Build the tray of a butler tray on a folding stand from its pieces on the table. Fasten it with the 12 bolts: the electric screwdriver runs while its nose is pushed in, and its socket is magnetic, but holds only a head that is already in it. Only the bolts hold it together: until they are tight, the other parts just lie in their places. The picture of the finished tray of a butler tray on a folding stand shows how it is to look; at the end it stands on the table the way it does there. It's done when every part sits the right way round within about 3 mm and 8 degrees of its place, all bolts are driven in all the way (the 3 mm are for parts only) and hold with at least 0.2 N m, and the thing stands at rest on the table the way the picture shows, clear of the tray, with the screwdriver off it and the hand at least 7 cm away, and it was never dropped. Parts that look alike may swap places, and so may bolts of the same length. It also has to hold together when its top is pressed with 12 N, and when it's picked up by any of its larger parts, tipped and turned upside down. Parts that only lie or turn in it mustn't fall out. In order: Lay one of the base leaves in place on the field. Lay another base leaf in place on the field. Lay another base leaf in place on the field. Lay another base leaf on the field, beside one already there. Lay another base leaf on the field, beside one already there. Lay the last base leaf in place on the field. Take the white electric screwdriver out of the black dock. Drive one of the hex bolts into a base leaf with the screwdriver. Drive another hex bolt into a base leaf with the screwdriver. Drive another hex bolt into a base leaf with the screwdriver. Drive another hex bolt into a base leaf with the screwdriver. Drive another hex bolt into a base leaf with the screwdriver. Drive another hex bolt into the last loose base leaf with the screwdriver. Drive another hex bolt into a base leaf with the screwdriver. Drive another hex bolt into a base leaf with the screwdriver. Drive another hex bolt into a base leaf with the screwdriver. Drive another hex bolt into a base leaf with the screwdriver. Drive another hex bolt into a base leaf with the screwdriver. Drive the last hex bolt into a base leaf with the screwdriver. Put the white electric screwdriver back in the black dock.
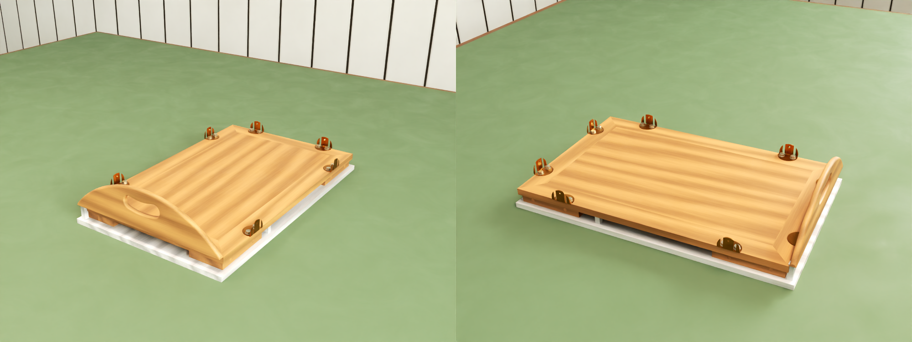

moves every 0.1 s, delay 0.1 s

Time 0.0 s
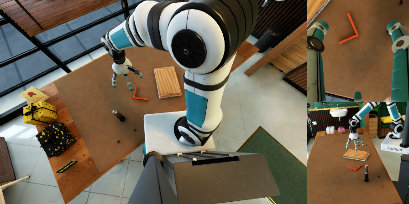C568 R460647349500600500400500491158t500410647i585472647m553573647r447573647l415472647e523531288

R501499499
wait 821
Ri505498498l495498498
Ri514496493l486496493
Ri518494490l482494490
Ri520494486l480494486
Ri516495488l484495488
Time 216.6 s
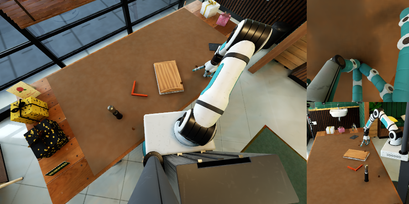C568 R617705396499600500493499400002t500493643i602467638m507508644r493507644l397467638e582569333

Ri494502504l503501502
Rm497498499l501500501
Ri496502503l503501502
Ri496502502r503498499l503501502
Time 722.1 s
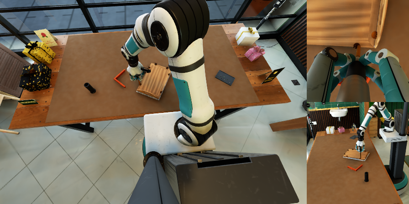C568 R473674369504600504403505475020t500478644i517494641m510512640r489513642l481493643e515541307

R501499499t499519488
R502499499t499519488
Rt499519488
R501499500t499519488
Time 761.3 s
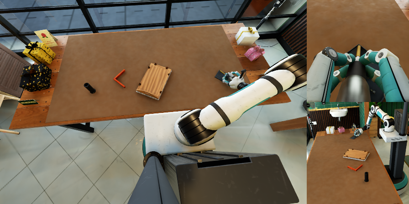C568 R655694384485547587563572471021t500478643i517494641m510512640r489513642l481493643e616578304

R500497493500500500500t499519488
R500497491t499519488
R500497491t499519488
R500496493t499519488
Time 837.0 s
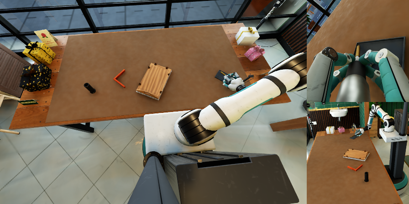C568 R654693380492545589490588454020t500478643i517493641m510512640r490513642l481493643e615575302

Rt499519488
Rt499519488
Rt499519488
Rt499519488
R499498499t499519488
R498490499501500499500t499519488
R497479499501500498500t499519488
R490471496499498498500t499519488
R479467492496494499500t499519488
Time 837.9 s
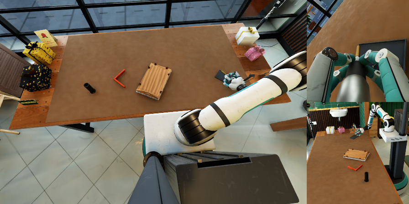C568 R653688379493544589491589455020t500478643i517493641m510512640r490513642l481493643e612569301

R470469490493491500500t499519488
R465476490491489500500t499519488
R462482490490488500500t499519488
R460486491489487500500t499519488
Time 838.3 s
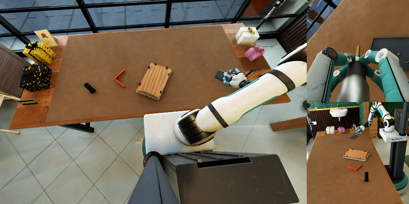C568 R640677375482554582499584445020t500478643i517493641m510512640r490513642l481493643e602555298

R458488492489486499500t499519488
R458490491489486498500t499519488i477506484
R458491491489486497500t499519488
R457492492489485496500t499519488
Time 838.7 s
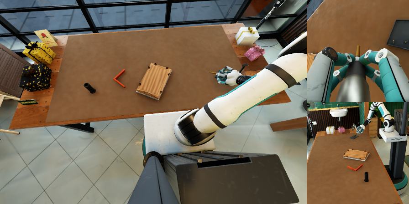C568 R621673371468567567512574433020t500478643i517493641m510512640r490513642l481493643e591546298

R455491495489484495500t499519488
R453490498489483494500t499519488
R451491499490482493500t499519488
R451493498491481492500t499519488
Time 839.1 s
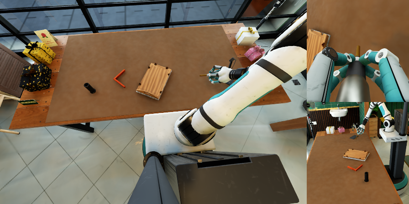C568 R601670369460579547535560428020t500478643i517493641m510512640r490513642l481493643e578539299

R450494496492480492500t499519488
R449494495493479491500t499519488
R448493494494478490500t499519488
R448492493495478490500t499519488l525503483
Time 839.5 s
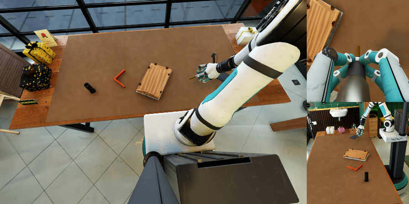C568 R579668367461589525563545437020t500478643i517493641m510512640r490513642l481493643e565533298

R448494492496478490500t499519488
R449495492497477490500t499519488
R450495492498476490500t499519488
R450495491499476490500t499519488
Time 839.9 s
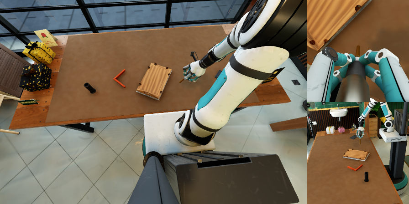C568 R554666363472596505590528466020t500478643i517493641m510512640r490513642l481493643e553530294

R449496491500476490500t499519488
R448496489501476491500t499519488
R450498487502476492500t499519488
R454502485502477493500t499519488
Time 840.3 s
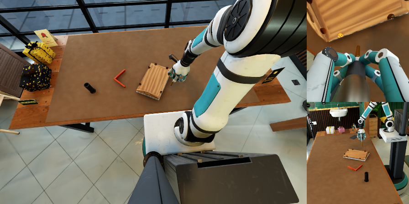C568 R535665360485599499599515497020t500478643i517493641m510512640r490513641l481493643e544528290

R462505486501480494500t499519488
R472505490501485496500
R484506495500491498500
R493508498498496499500
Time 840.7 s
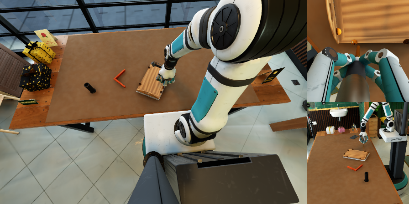C568 R520668355495600498597505524020t500478643i517493641m510512640r490513641l481493643e539529291

R498505500
Rl525504483
R502499498
hold
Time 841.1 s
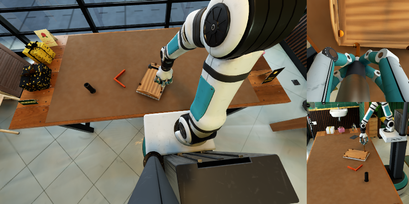C568 R519670355496600496597505525020t500478643i517493641m510512640r490513641l481493643e538530294

hold
R501498500
Rr512482485
hold
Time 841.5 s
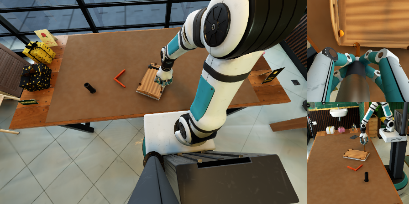C568 R519670355496600496597505525020t500478643i517493641m510512640r490513641l481493643e538530294

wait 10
R501499499
R501502499
R501504499
R501504499
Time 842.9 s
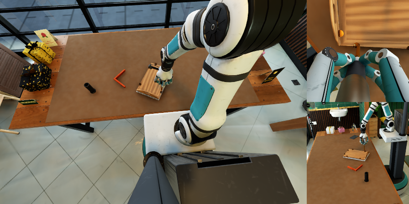C568 R519672355496600496597505525020t500478643i517493641m510512640r490513641l481493643e538530295

R501503499
R502503499
R502502499
R502500499
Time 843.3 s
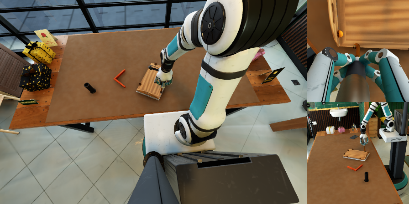C568 R519674355496600496597505525020t500478643i517493641m510512640r490513641l481493643e537531296

R501499499
R501499499
R501499498
hold
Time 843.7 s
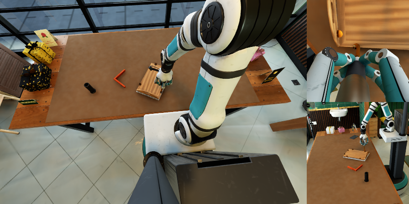C568 R519674354496600496597505525020t500478643i517493641m510512640r490513641l481493643e537531297

R501499499r511482485
R501500499
hold
R501499499t499519489
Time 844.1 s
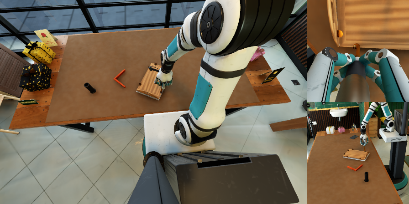C568 R519675354496600496597505525020t500478643i517493641m510512640r490513641l481493643e537531297

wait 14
R502500499
R502502499
R501505499
R500506499m487483484
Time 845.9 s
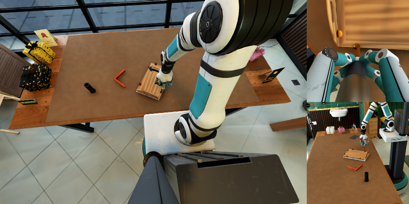C568 R519676354496600497597505525020t500478643i517493641m510512640r490513641l481493643e537531298

R501506499
Rl525503483
R501503499r511482486
hold
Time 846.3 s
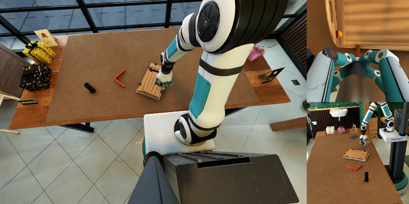C568 R519677355495600497597505525020t500478643i517493641m509512640r490513641l481493642e537532299

hold
R501503500
R501504499
Ri478506485
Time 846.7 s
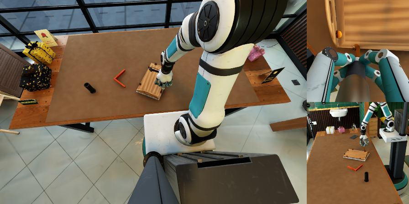C568 R519677355496600496597505525020t500478643i517493641m509512640r489513641l481493642e536532299

hold
Rm488482485
hold
R501504499l525504484
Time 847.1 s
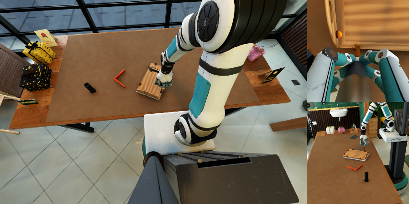C568 R519677355495600496597505525020t500478643i517493641m509512640r489513641l481493642e536532299

hold
R501503499
Rt499519488l525504483
R501503499t499519488
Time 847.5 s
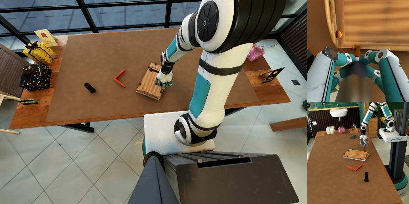C568 R519677355495600496597505525020t500478643i517493641m509512640r489513641l481493642e536532300

Rt499519488
R501503499
R501504499
Ri477505485r512483486
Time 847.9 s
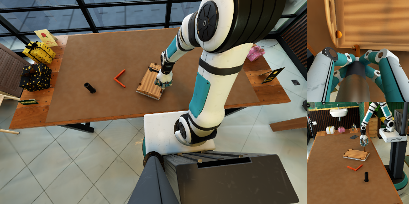C568 R519677355496600496597505525020t500478643i517493641m509512640r489513641l481493642e536532300

R501504499
hold
hold
hold
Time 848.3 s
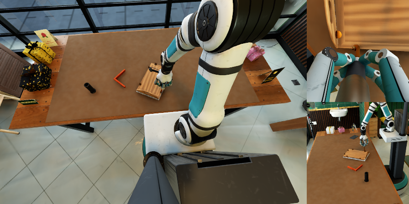C568 R519678355496600496597505525020t500478643i517493641m509512640r489513641l481493642e536532300

Rl525505483
R501503499i478507485r511482486l525503484
R501500499i478509485m485485485r508481487l525500484
R501496499r509481486
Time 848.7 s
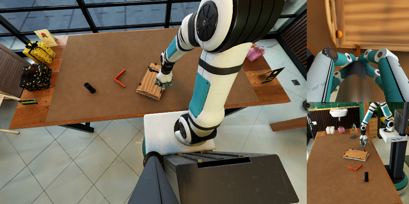C568 R519678355496600496596505526020t500478643i517492641m511511640r491514641l481494642e536532300

hold
hold
Rm487483484
hold
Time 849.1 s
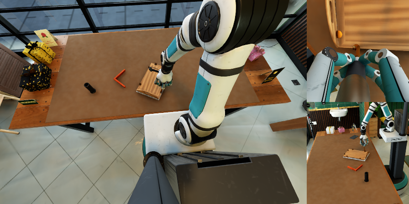C568 R519677355496600497597505525020t500478643i517493641m510512640r490513641l481493642e537531299

Ri478507484
hold
hold
Ri478508484
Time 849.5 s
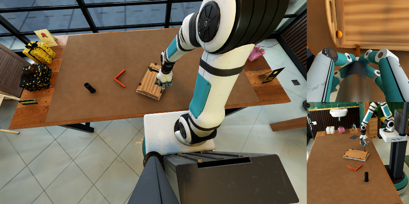C568 R519677355496600497597505525020t500478643i517493641m510512640r490513641l481493642e537531299

hold
hold
hold
hold
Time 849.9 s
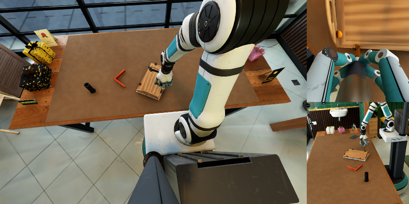C568 R519677355496600497597505525020t500478643i517493641m510512640r490513641l481493642e537531299

hold
R499500500499500498500
R494499502496500493500
R489499505494500488500l526502483
